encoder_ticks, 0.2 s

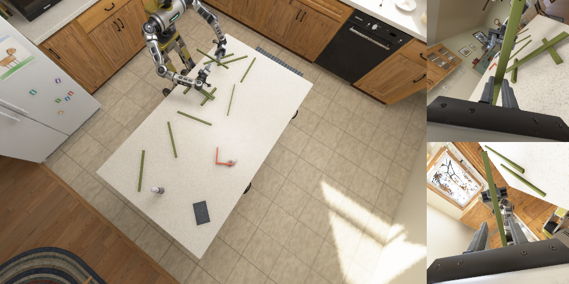R joints 61 33 -62 58 149 -86 26, 498 -88 181, -28 95 -8, -45 -21 -87, 44. L joints 30 35 -41 96 115 -30 -129, 515 33 145, 43 -90 -5, -48 -18 -86, 17. Torso joints 352. Base. Camera 1098 -901 1364, -15 26 -95, 80 59 4
2740,2421,1343,2708,3743,1069,2345,44,2385,2445,1582,3144,3359,1712,578,17,352,0,0,2048

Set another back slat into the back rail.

2710,2412,1380,2764,3708,1108,2376,44,2354,2418,1615,3138,3387,1700,522,0,352,0,0,2048
